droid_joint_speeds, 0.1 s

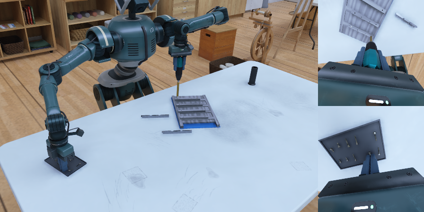R joints 66 69 -76 55 -92 79 -118, 447 -609 775, 0 0 -100, 98 22 0, 2. L joints 116 40 -96 132 -68 85 -111, 296 113 970, 1 0 -100, -35 -94 0, 34. Torso joints 313. Base. Camera 1356 -873 1575, -67 54 -50, 62 79 3

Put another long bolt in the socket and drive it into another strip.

[0.00, 0.00, 0.00, 0.00, 0.00, 0.00, 0.00, 1.00, 0.02, 0.01, 0.02, -0.01, 0.03, 0.02, -0.01, 1.00, -0.001, 0.000, 0.000, 0.00]
